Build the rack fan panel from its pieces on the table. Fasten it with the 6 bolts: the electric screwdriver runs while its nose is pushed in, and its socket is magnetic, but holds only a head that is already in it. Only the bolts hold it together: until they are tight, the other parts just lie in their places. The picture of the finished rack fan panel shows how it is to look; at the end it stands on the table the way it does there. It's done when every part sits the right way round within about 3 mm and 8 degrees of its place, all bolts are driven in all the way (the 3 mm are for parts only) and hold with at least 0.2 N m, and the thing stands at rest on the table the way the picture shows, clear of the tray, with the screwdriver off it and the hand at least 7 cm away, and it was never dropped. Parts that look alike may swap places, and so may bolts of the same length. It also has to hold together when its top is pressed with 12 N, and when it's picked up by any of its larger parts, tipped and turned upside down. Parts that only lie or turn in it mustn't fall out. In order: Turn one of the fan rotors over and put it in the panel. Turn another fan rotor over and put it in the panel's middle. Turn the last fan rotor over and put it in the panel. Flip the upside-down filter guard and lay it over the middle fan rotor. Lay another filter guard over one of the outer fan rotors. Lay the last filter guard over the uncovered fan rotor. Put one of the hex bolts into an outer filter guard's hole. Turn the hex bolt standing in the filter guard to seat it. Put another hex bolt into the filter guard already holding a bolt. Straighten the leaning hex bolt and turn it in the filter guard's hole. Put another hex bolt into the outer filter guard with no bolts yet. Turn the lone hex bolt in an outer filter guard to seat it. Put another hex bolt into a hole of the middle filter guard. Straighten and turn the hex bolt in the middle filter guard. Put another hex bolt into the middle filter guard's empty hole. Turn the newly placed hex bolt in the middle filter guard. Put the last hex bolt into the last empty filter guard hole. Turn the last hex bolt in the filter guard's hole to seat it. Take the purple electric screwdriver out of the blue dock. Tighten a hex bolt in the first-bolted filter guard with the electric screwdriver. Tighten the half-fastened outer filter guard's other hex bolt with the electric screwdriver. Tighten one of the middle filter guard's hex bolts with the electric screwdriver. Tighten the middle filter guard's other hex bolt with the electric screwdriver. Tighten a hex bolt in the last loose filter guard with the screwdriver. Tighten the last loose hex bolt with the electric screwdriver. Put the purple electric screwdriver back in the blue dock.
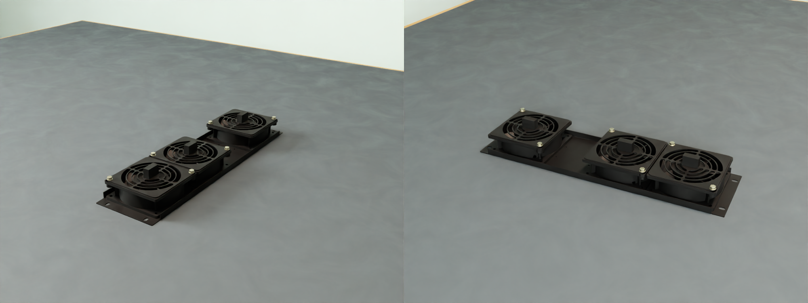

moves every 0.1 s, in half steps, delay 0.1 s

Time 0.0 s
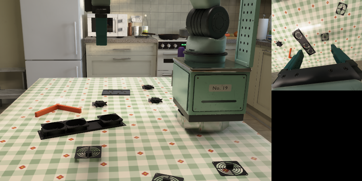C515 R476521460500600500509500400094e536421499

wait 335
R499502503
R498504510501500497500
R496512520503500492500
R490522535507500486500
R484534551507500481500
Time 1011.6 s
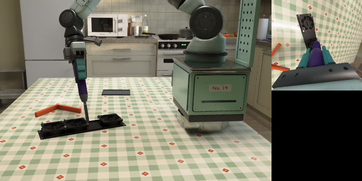C515 R452559503520588458538453420037e497449539

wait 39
R498494501
R497490499
R494478496505500502500
R489468494509500505500
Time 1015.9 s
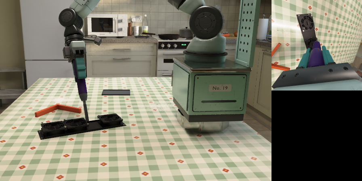C515 R451557502519589459538455419037e498448538

R480456490517500508500
R471452485522500510500
R461456478531500514500
R455466475537500518500
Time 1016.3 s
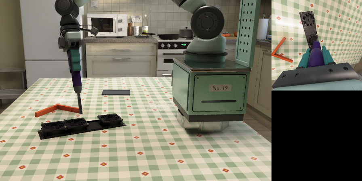C515 R447549500514595471541468414037e501443531

R455482475534500517500
R460494476529500515500
R470504483523500511500
R482506489515500508500
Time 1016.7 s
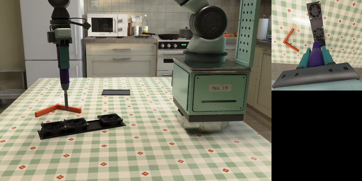C515 R437546495502600496543496410037e501441513

R491504495
R497500499503500501500
hold
hold
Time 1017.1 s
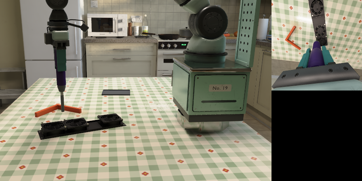C515 R436547494500600500543500410037e501442511

R500498500
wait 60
R500500500
R502504499
R503510501
R503518503
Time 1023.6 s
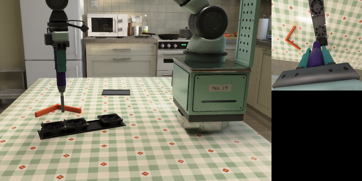C515 R436548494500600500543500410037e501442510

R503524503
R503524503
R503518501
R501510502
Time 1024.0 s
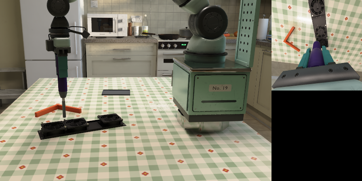C515 R437554495500600500543500410037e499444510

R500506500
R500504500
R500502500
R500500500
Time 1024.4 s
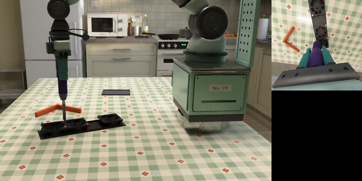C515 R437555495500600500543500410037e498445510

R500500500
hold
hold
hold
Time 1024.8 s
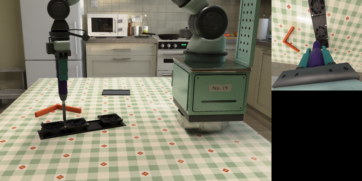C515 R437555495500600500543500410037e498445510

hold
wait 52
R500502500
R500504500
hold
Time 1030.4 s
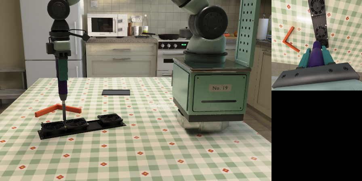C515 R437556495500600500543500410037e498445510

R500504500
hold
R502506499
hold
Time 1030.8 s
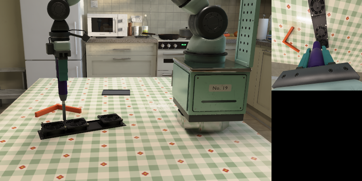C515 R437556495500600500543500410037e498445510

hold
hold
hold
R500506500
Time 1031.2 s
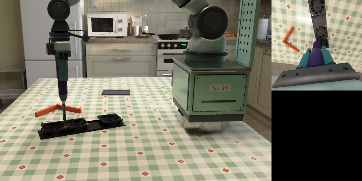C515 R437556495500600500543500410037e498445510

hold
hold
hold
hold
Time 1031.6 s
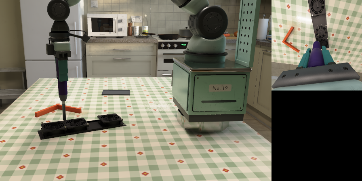C515 R437556495500600500543500410037e498445510

hold
hold
R500506500
hold
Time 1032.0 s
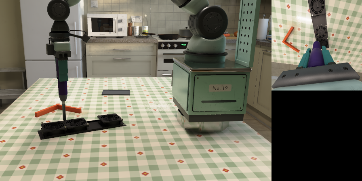C515 R437556495500600500543500410037e498445510

hold
hold
hold
hold
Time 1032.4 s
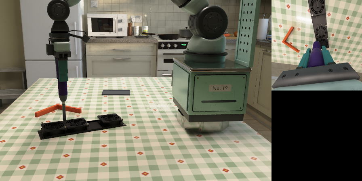C515 R437556495500600500543500410037e498445510

R503506501
hold
R500504500
R500504500
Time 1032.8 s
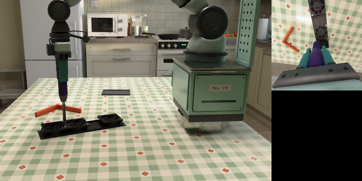C515 R437557495500600500543500410037e498445510

hold
hold
R500506500
hold
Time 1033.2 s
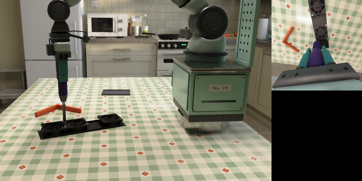C515 R437557495500600500543500410037e498445510

hold
hold
hold
hold
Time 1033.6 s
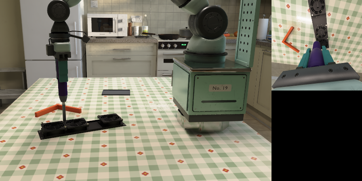C515 R437557495500600500543500410037e498446510

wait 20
R503504497503500501500
R506504493505500502500
R507504486511500506500
R510504480515500508500
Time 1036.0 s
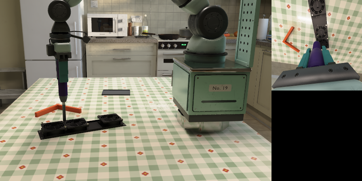C515 R438557493498600504543505410037e499445506

R512504474519500509500
R512506473519500509500
R513508472520500510500
R514510474520500510500
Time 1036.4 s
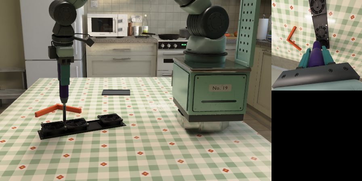C515 R441557487491598519542522412037e503444493

R513512472520500510500
R512512474519500509500e518518434
R512514474519500509500
R511514477517500508500
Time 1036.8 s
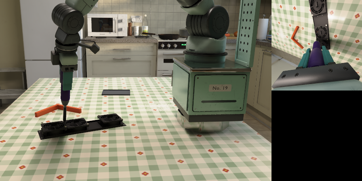C515 R443559481483592535539539417037e508447478

R509512482514500507500
R507510486509500505500
R504506494
R501500497500500500500
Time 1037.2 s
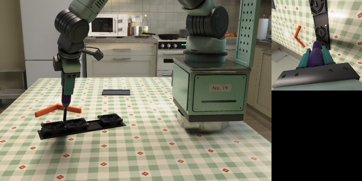C515 R445561478480588543538547420037e510450471

R500496500
R500494500
R500492500
R500490500
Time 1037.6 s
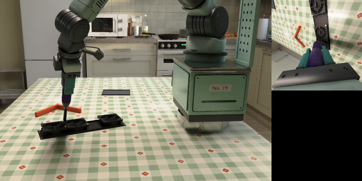C515 R445560478480588542538547420037e511449471

hold
hold
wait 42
R500496500
R498492501497500499500
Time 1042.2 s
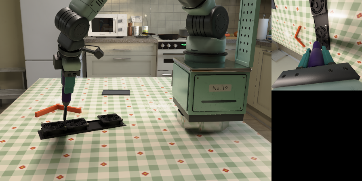C515 R445559478480588542538547420037e511449472

R496486500491500495500
R495478498482500491500
R491470500472500487500
R489464501461500483500
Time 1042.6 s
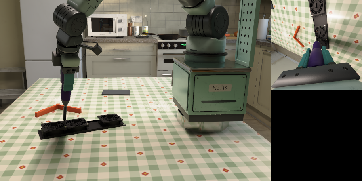C515 R444556478484593533540537416037e509445481

R487462501460500481500
R487462500461500483500
R490472498470500487500
R493480499481500491500
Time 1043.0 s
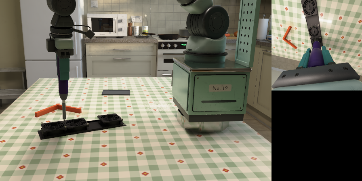C515 R442549478497600506543507410037e504441498

R497488499489500496500
hold
hold
hold
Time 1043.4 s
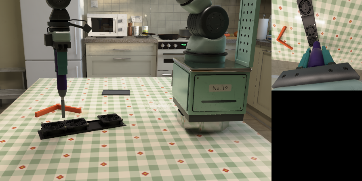C515 R441547478499600499543500410037e504441501

hold
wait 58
R500502500
R502506499
R504514500
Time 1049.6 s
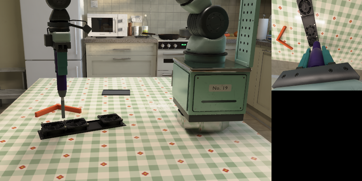C515 R441548478499600500543500410037e503441501

R505522502
R505524502
R504522500
R503516501
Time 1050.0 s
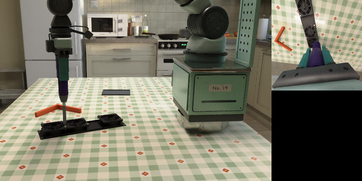C515 R442552478499600499543500410037e502442500

R500510500
R500504500499500498500
R500502500
R500502500
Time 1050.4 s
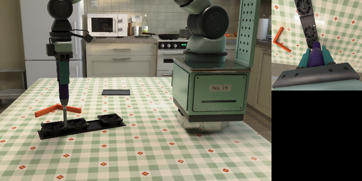C515 R442555478500600499543500410037e501444500

hold
R502504499
hold
R500502500
R500502500
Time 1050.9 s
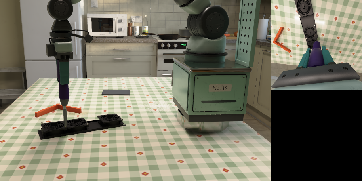C515 R442555478500600499543500410037e501444500

hold
hold
hold
hold
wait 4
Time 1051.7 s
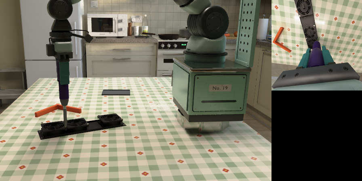C515 R442555478500600499543500410037e501444500

hold
hold
hold
hold
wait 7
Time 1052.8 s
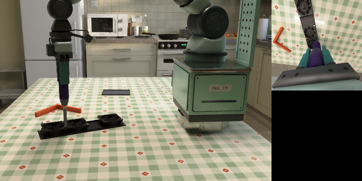C515 R442555478500600499543500410037e501444500

hold
hold
hold
hold
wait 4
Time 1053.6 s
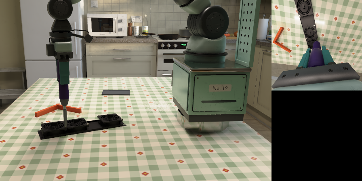C515 R442555478500600499543500410037e501444500

hold
hold
hold
hold
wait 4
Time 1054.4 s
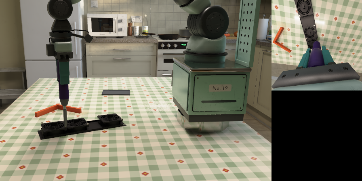C515 R442555478500600499543500410037e501444500

hold
hold
hold
hold
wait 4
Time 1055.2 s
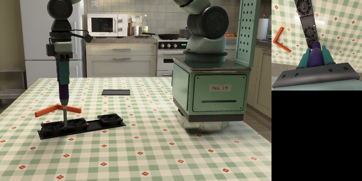C515 R442555478500600499543500410037e501444500

hold
hold
R500504500
hold
R500506500
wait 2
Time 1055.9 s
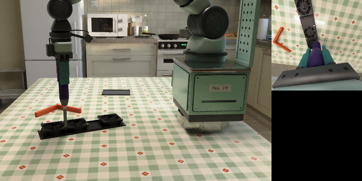C515 R442555478500600499543499410037e501444500

hold
R502502499
R502504499
R502506499
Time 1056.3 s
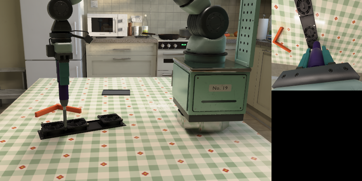C515 R442556478499600499543500410037e501444500

hold
hold
hold
R502506499
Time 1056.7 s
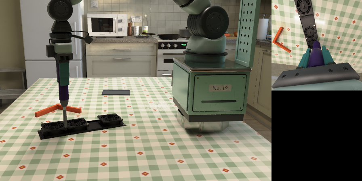C515 R442556478499600500543500410037e501444500

hold
hold
hold
hold
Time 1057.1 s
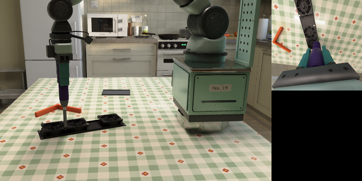C515 R442556478499600500543500410037e501444500

R502506499
hold
hold
hold
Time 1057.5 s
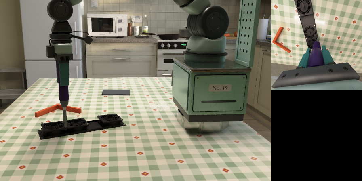C515 R442556478499600500543500410037e501444500

hold
R503506501
hold
hold
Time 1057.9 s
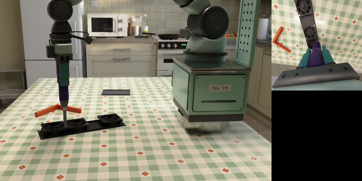C515 R442556478499600500543500410037e500444500

R502506499
hold
hold
hold
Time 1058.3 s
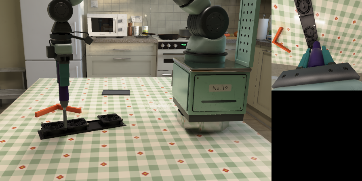C515 R442556478499600500543500410037e500445500

hold
R502506499
hold
hold
